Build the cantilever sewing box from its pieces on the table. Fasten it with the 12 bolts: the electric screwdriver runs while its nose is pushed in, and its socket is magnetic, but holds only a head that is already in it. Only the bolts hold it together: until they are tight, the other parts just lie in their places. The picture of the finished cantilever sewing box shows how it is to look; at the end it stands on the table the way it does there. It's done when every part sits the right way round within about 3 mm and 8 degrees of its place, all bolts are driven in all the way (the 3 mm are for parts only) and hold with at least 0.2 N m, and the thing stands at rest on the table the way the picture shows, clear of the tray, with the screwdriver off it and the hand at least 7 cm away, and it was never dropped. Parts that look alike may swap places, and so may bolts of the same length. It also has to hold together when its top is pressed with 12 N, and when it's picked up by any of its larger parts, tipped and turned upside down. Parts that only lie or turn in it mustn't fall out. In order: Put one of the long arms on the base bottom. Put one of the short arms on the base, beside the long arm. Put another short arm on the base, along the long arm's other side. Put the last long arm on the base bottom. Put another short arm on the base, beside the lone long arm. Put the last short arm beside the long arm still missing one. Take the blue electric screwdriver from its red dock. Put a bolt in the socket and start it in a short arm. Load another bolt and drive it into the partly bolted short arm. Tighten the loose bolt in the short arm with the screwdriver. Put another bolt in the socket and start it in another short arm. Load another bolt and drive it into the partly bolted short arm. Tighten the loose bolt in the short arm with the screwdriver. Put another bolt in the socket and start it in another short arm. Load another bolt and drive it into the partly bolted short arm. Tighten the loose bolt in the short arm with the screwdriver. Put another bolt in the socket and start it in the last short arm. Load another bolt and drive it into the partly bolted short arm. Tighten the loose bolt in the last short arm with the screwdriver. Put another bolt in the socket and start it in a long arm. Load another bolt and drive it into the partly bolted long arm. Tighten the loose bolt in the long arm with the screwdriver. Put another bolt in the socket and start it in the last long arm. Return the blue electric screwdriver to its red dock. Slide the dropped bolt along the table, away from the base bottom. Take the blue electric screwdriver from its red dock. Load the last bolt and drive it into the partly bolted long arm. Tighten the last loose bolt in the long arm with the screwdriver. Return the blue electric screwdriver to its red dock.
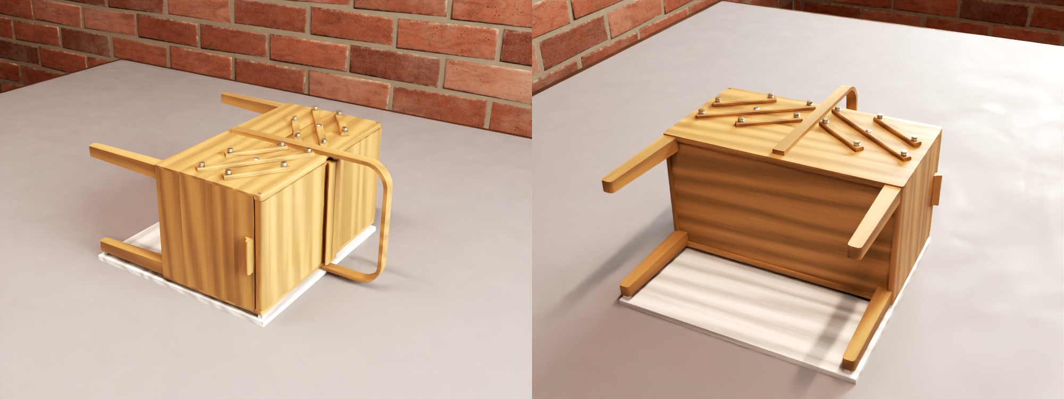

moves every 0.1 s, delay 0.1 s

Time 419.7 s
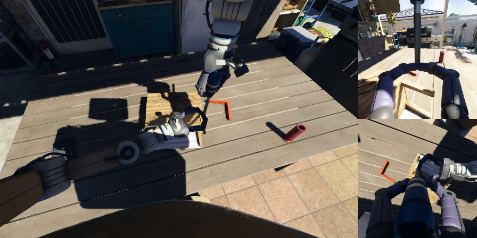C555 R527583338494600499412495453023t500479645i500519645e566501298 L524615340584499554554503416000t500507630i500494631e419596273 E500555

L500506499
L500506498
L500505498
L500503499
hold
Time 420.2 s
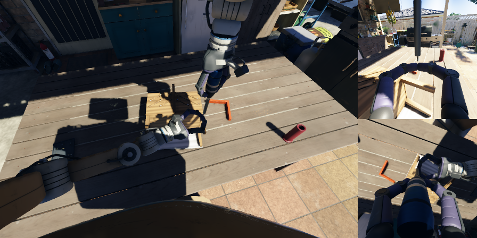C555 R527583338494600499412494453023t500479645i500519645e566501298 L524619340584499554554503416000t500507629i500495630e421597273 E500555

L500499499
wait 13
L499499498
L493499494
L486500490500500501500
L481500487497500505500e475496499
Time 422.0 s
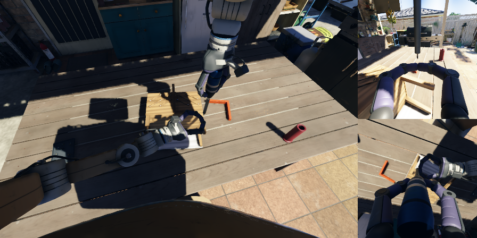C555 R527583338494600499412494453023t500479645i500519645e565501298 L521619338584500555554503416000t500507629i500495630e417597271 E500555

R502498499 L482500486494500509500
R509500501 L492500489491500515500
R518502504 L506499493490500519500
R530505508 L520498499490500518500
R538506510 L531498505492501514500
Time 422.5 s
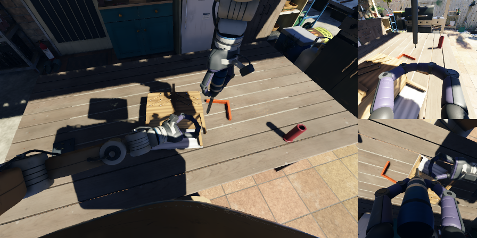C555 R532584340494600499412495453023t500479645i500519645e569501299 L519620334581526553554504416000t500507629i500495630e410593274 E500555

R542506510500500499500e521502501 L537497509495501508500e537489525
R542506510 L539497511
R539505511 L539497511500500501500
R540506512 L540497511
R539506511 L539498510e543491509
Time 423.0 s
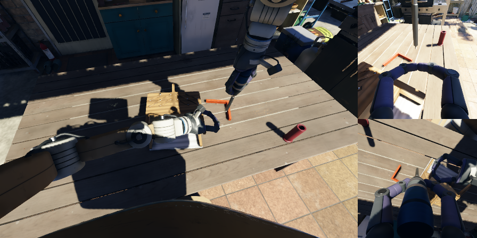C555 R555589347495600499412495453023t500479645i500519645e582503299 L539620340578537551553505415000t500507629i500495630e432589284 E500555

R537505509500500499500 L536498509
R528503507 L528497508
R518501505 L519497505
R509499501 L509498502
hold
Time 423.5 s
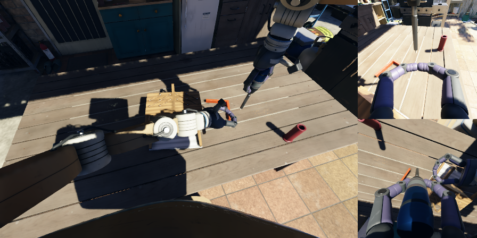C555 R568591351495600499412495453023t500479645i500519645e586505299 L553619344578537551553505415000t500507629i500495630e446585286 E500555

hold
hold
hold
B501500507
B502501521
